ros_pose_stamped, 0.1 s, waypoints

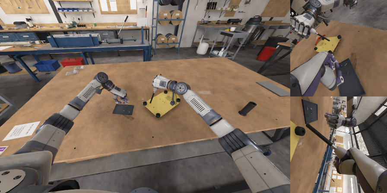R 728 67 193, 86 34 -37, -27 93 24, 0, tips 35 64 103, 20 38 67, 5 37 67, -9 33 64, -22 31 61. L 575 277 75, -6 -4 -100, -18 98 -3, 4, tips 17 -33 107, 18 -60 108, 6 -44 74, -10 -40 66, -21 -39 59. Base. Head 12 42. Camera 132 17 583, 73 15 -67, 20 -98 0
right_pose: {position: {x: 0.7282, y: 0.0668, z: 0.1930}, orientation: {x: -0.050, y: 0.827, z: 0.176, w: 0.531}}
right_gripper: {position: 0.0000}
right_thumb: {thumb_x: 0.0353, thumb_y: 0.0643, thumb_z: 0.1027}
right_index: {index_x: 0.0204, index_y: 0.0381, index_z: 0.0674}
right_middle: {middle_x: 0.0054, middle_y: 0.0368, middle_z: 0.0675}
right_ring: {ring_x: -0.0091, ring_y: 0.0328, ring_z: 0.0637}
right_little: {little_x: -0.0218, little_y: 0.0306, little_z: 0.0612}
left_pose: {position: {x: 0.5745, y: 0.2765, z: 0.0753}, orientation: {x: 0.089, y: -0.995, z: 0.019, w: 0.034}}
left_gripper: {position: 0.0038}
left_thumb: {thumb_x: 0.0173, thumb_y: -0.0332, thumb_z: 0.1067}
left_index: {index_x: 0.0181, index_y: -0.0603, index_z: 0.1082}
left_middle: {middle_x: 0.0058, middle_y: -0.0437, middle_z: 0.0740}
left_ring: {ring_x: -0.0100, ring_y: -0.0404, ring_z: 0.0657}
left_little: {little_x: -0.0209, little_y: -0.0394, little_z: 0.0595}
base: {forward: 0.0000, left: 0.0000, turn_left: 0.000}
head: {pan: 0.206, tilt: 0.731}

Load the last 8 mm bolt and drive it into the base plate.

right_pose: {position: {x: 0.6987, y: 0.0802, z: 0.1727}, orientation: {x: -0.002, y: 0.866, z: 0.212, w: 0.454}}
right_thumb: {thumb_x: 0.0347, thumb_y: 0.0656, thumb_z: 0.1020}
right_index: {index_x: 0.0217, index_y: 0.0470, index_z: 0.0574}
right_middle: {middle_x: 0.0051, middle_y: 0.0456, middle_z: 0.0580}
right_ring: {ring_x: -0.0103, ring_y: 0.0435, ring_z: 0.0534}
right_little: {little_x: -0.0217, little_y: 0.0387, little_z: 0.0482}
left_pose: {position: {x: 0.5834, y: 0.2712, z: 0.0606}, orientation: {x: -0.041, y: -0.998, z: 0.019, w: 0.037}}
left_gripper: {position: 0.0029}
left_thumb: {thumb_x: 0.0175, thumb_y: -0.0334, thumb_z: 0.1067}
left_index: {index_x: 0.0181, index_y: -0.0603, index_z: 0.1072}
left_middle: {middle_x: 0.0067, middle_y: -0.0437, middle_z: 0.0733}
left_ring: {ring_x: -0.0100, ring_y: -0.0403, ring_z: 0.0657}
left_little: {little_x: -0.0206, little_y: -0.0394, little_z: 0.0595}
base: {forward: 0.0000, left: 0.0001, turn_left: 0.000}
head: {pan: 0.192, tilt: 0.731}
